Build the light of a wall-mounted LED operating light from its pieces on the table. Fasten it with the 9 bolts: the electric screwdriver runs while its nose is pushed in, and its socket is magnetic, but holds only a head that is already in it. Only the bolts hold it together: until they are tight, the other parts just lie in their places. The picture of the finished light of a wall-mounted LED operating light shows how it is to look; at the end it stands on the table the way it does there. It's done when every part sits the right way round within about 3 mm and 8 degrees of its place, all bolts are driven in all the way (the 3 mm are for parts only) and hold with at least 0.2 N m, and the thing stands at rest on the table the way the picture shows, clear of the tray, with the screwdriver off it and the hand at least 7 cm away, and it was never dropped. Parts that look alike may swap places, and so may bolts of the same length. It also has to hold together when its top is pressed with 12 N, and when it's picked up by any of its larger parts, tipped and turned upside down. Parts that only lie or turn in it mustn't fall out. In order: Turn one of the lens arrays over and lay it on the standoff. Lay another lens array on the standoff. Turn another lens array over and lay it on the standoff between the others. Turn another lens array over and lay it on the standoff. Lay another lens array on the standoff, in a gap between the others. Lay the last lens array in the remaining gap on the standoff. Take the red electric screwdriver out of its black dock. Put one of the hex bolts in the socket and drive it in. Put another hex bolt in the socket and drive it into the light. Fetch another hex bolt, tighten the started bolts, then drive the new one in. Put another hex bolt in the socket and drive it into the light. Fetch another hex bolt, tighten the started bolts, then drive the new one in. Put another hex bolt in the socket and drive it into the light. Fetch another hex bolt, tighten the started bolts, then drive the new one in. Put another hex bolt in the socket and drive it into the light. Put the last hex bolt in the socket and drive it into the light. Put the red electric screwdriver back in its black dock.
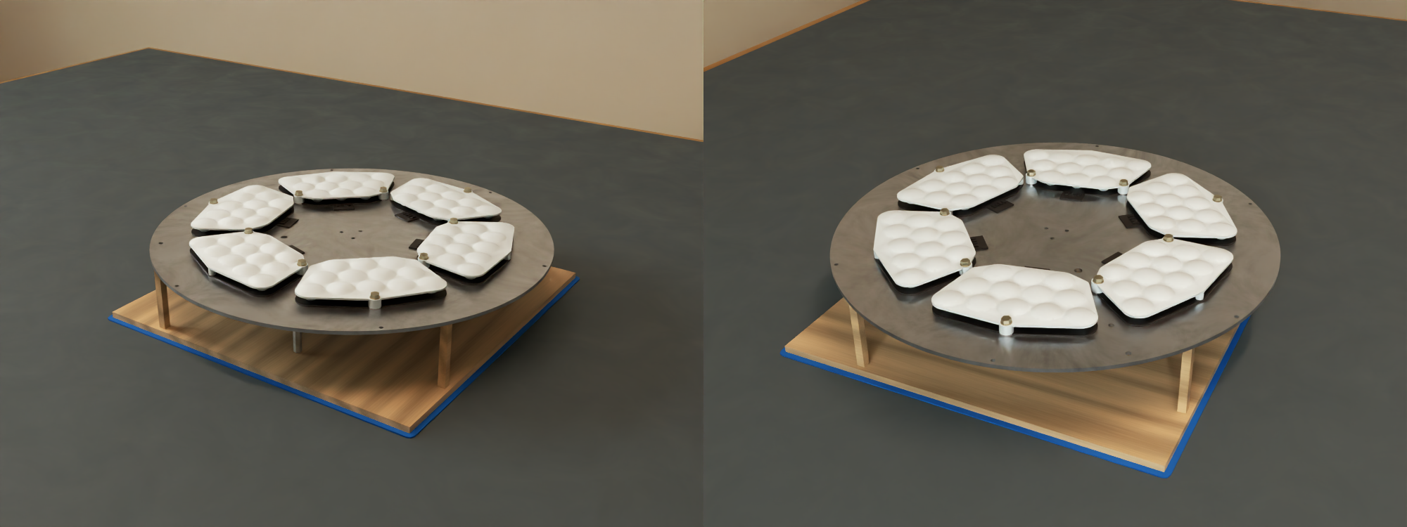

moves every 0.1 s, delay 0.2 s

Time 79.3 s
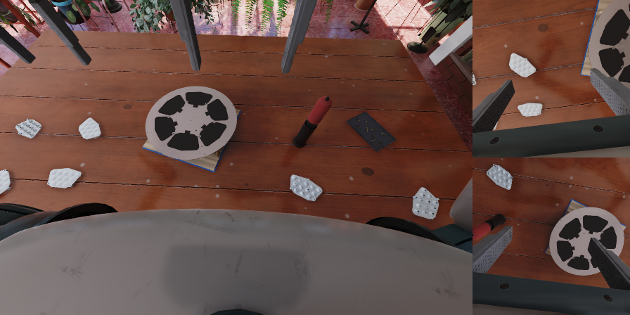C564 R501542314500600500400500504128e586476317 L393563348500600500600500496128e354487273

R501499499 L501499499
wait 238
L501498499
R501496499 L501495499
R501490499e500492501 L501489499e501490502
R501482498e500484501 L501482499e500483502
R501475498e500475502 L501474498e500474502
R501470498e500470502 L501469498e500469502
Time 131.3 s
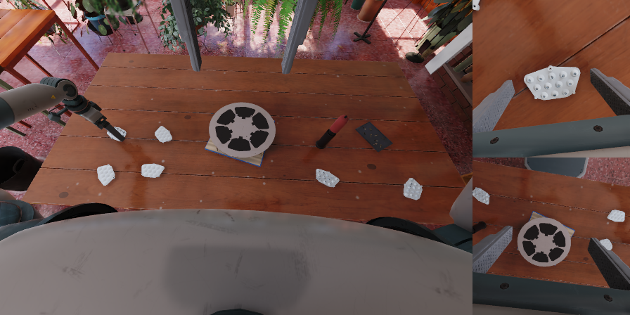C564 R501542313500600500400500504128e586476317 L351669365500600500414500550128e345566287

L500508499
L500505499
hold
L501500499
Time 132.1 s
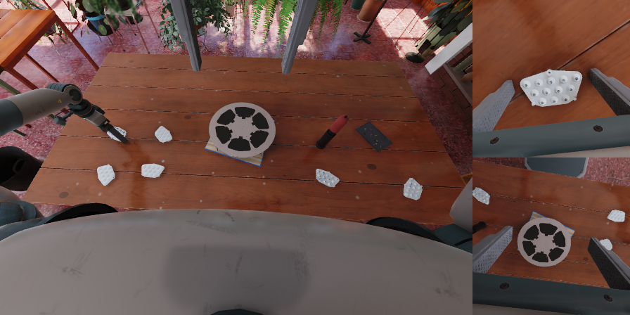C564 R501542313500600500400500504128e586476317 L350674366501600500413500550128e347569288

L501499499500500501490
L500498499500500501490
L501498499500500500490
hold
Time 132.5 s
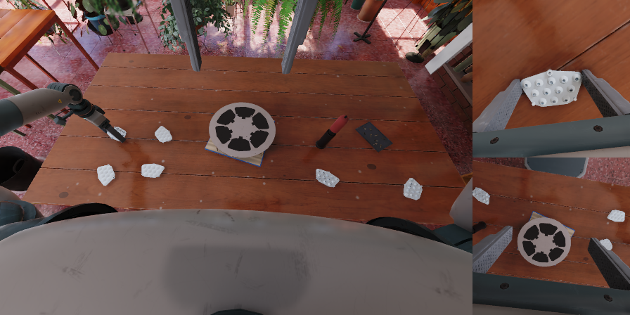C564 R501542313500600500400500504128e586476317 L350674366500600500413500550102e347569288

hold
hold
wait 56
R501501499500501501460 L500497499
R501505501499504503500 L500494499
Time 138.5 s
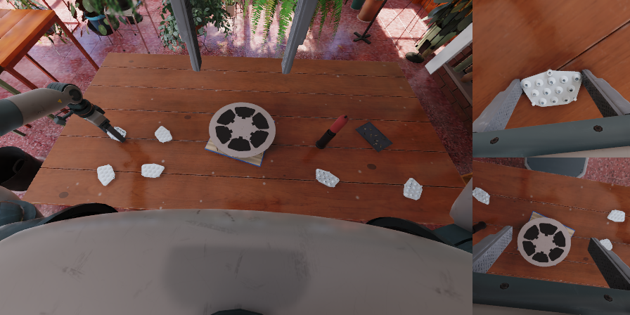C564 R501542313500600500400500504128e586476317 L350673366501600500413500550102e347569288

R500511505498509506500 L501488499
R498521512495516510500 L505480499501501499500
R497530518492522514500 L512473499502503497500
R496540523489528518500e537541514 L525469499503506493500
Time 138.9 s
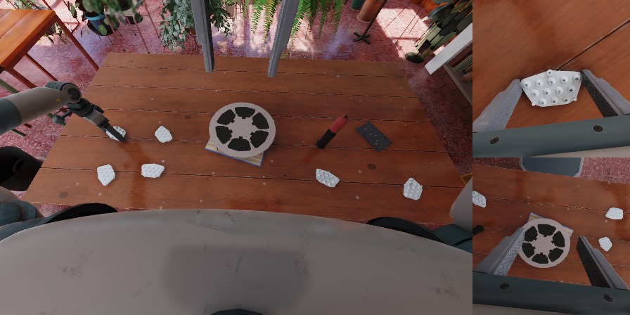C564 R501544314497600499401497510088e588478318 L350672366501600500413500550102e347568288

R496546526486532520500 L539470499505510488500
R496549528483534520500 L554473498507514483500
R495549529481534520500 L565477499510517480500
R495548530478534519500e539562509 L571479499512519478500e494496488
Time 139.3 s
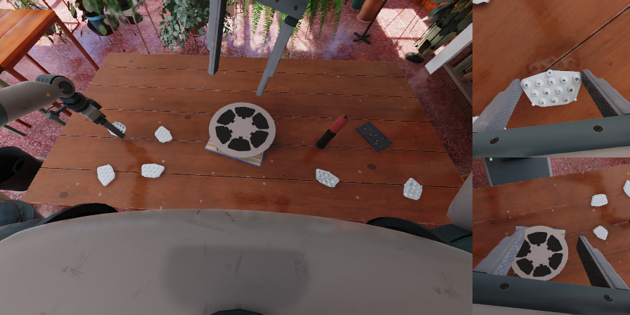C564 R499557322476597490411482542088e599489322 L358663366509600504417505556102e344564284

R495547530476533518500 L574480500514520477500
R496547530474531517500 L575479500516519477500
R496547530472530517500 L576479500517518477500
R496547530470528516500 L576479500518518478500
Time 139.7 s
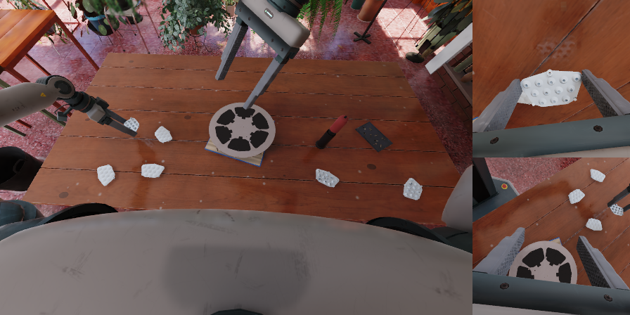C564 R497573332451585481438481576088e612509325 L381656366533594512433514573102e341563280

R495546530468527516500e517573501 L576478500519517478500
R494545529467524515500 L576478499521516478500
R494545530465522514500 L576477499522515479500
R494546529464520513500 L576477498523514479500
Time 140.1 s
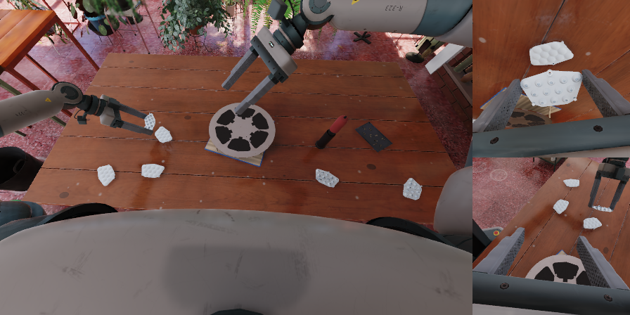C564 R495589342430566473467503594088e620534326 L405651366558579520453511588102e341565277

R495545530463518513500 L575477498524513480500
R497545530461516513500 L574477497525511480500
R499544530460514513500 L575477497526510480500e512544502
R500543531460511512500e470568499 L574476497526509481500
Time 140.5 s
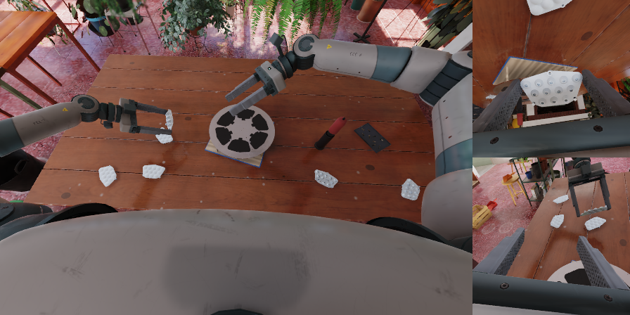C564 R493606352415542467484539591088e619559326 L429645366577558527469496595102e342572276

R498540529461509511500 L573475497526508481500
R493534525465506510500 L572474497527506482500
R488528516471504509500 L568476497527505482500
R482519507480502506500 L562477496525503483500
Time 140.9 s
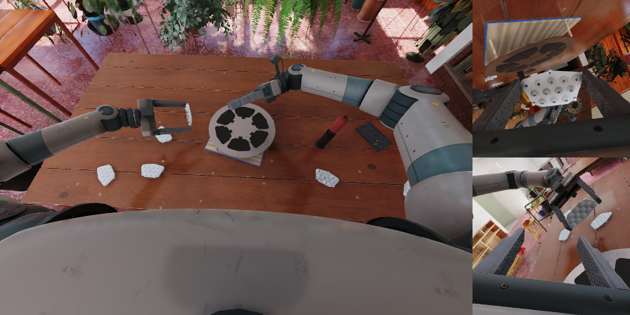C564 R492617362407515465487574566088e611580325 L453635365590531532476474594102e347584277

R480510500489501504500 L553479496521501486500
R482503496 L539484497516500489500
R488500495 L526489498511500493500
R494499496499500500500 L514494498
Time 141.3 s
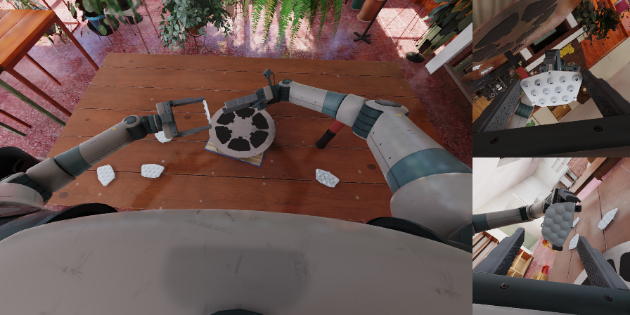C564 R487624365406500465482586548088e599592325 L473628364594506533473455585102e359605275

hold
hold
hold
L501499499
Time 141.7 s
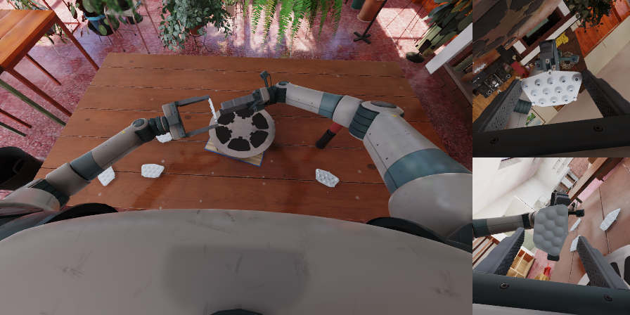C564 R484624364406499465482587547088e597593325 L478626364594499534471450582102e364613274

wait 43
R499499498
R496499498501500500500
R491498497
R486498496501499500500
R483497495
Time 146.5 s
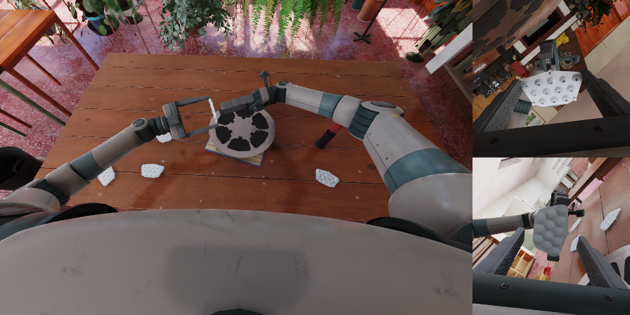C564 R484624364406500465482587547088e597593325 L478626364594499533471450582102e364613274

R483497494e489498505
R487497495
R492498496
R496498498
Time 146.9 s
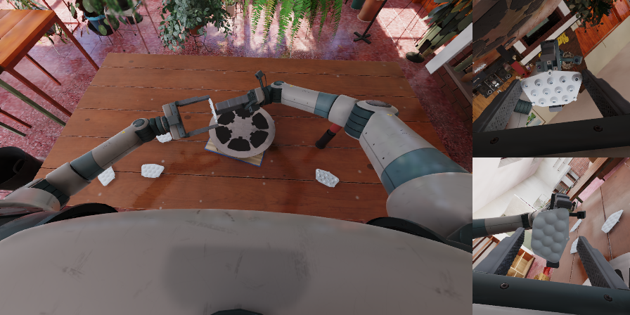C564 R479624363407500464482586547088e594593326 L478626364594499533471450582102e365613274

R498499498
hold
R500499498500500500460
R501499498500500500460
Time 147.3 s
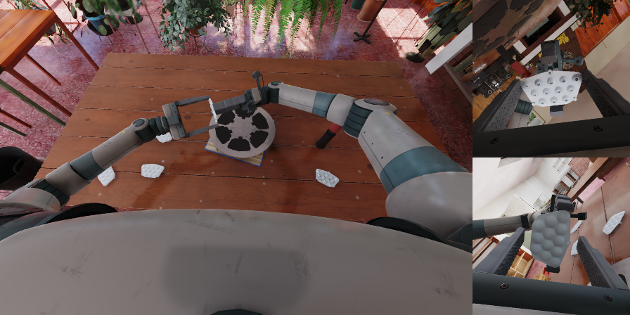C564 R476623363407500465482586547088e593592327 L478626364594499533471450582102e364613274

R501499499500500500460
R501499499500500500490
R501499499500500500490
R501499499501500500490
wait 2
R501499498500500500500
hold
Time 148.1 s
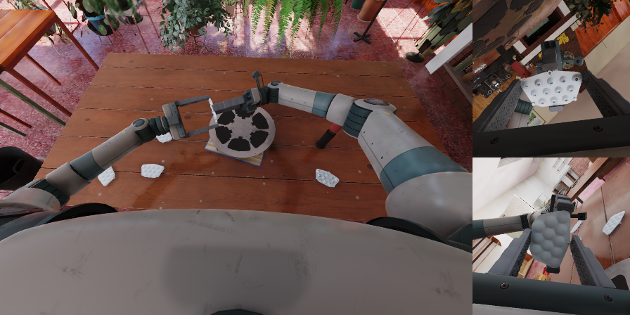C564 R476623363406500465482586548065e593592327 L478626364594499533471450581102e365613274

hold
hold
hold
R501499499
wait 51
L501499499500500500518
hold
hold
hold
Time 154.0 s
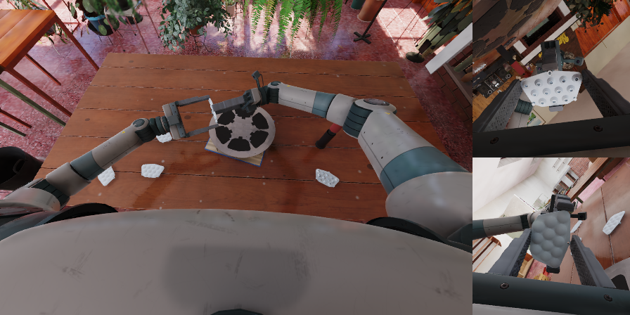C564 R476623362406500465482586547065e593592327 L478626364594499533471450582110e365613274

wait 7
R504499500 L498499498
R507499501 L494499496
R513500504503500499500 L486500494500500502500
R517502506507500497500 L477502493501500504500
R517505509514499494500 L468506494501500511500
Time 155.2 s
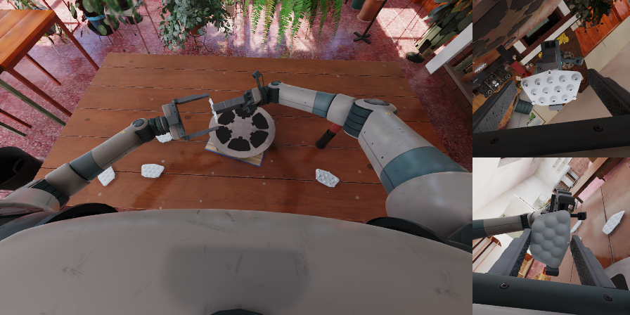C564 R477624363407500465482586547065e593592327 L477626364594499533471450582120e364613273

R514509510521498490500 L462511496502501518500
R508513510529496487500 L458517499502502528500
R504517510535494484500 L455522502502504535500e465431521
R503517511537492483500 L453524504502505540500
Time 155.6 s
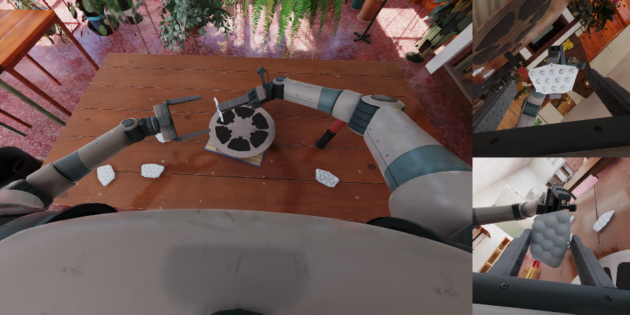C564 R482625366407510465486580558065e596589328 L468628362594508533476447581120e357605271

R503517511538490482500 L450526506502506542468
R503517511537487481500e489455519 L447525506501508543500
R503517510536484480500 L445526506500510543500
R503516510535481480500 L443526506498511543500
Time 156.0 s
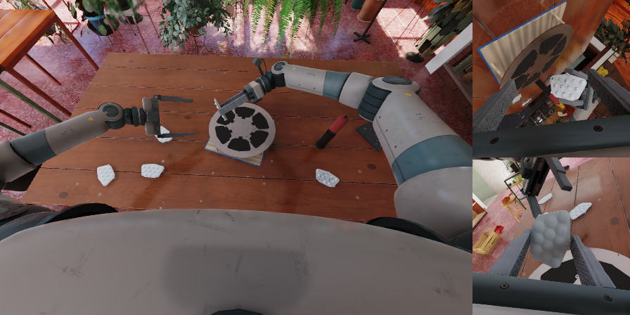C564 R483631369414540467493554584065e597577332 L454636363585544529504440580119e347583278

R504516511533479479500 L442526505497513544500
R505516511531477478500 L442524505496514543500
R505515511530476477500 L443522505494515543500
R505514511528474477500 L446522505493515540500
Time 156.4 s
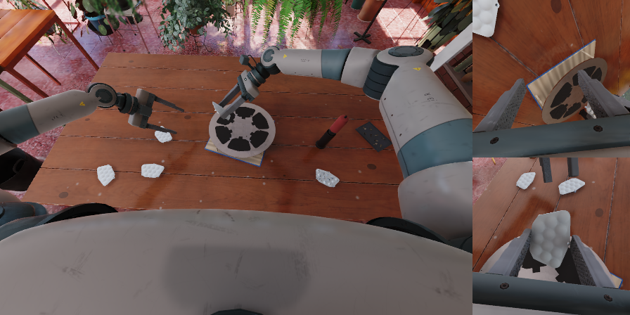C564 R483637373432569474482519597065e591563338 L436645365558579519540452578088e346572286

R505513512526473476500e448462512 L450522504492515537500
R506513513523471475500 L460524502493513529500e523507532
R506512513521470474500e438472507 L471525500494510522500
R506515512517472475500 L484524498496506513500
